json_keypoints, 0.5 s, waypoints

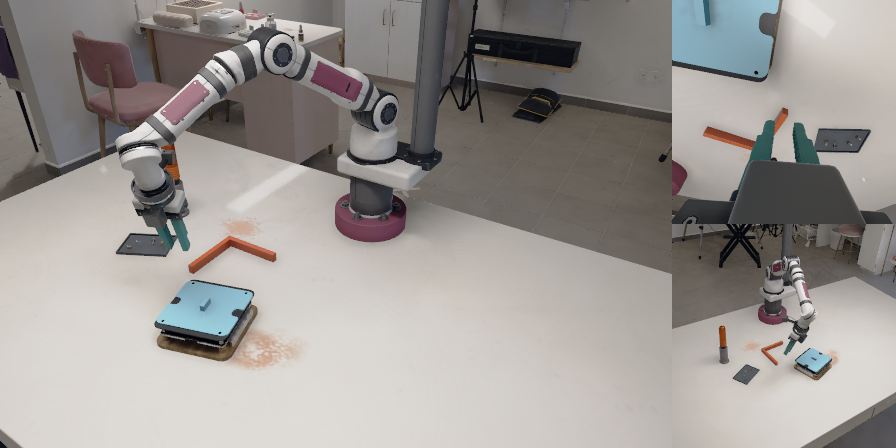R 420 -191 871, -28 -16 -94, 41 -91 3, 21. Camera 973 529 1455, -71 -46 -53, -54 84 0
{"arm": {"points": [453.8, -171.6, 984.4, 411.1, -172.6, 870.4, 428.0, -209.7, 871.7]}}

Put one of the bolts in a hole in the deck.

{"arm": {"points": [427.6, -272.9, 932.1, 348.9, -303.2, 844.4, 371.8, -337.0, 845.0]}}
